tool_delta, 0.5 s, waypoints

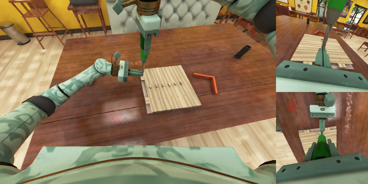R 28 237 344, 0 100 0, -25 0 97, 37. L 17 391 344, 98 21 0, 0 0 -100, 2. Base. Head 0 60. Camera 498, 0 87 50, 100 0 0

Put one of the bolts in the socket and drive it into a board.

R500500498500500500483 L501500500500500500507 B500500500
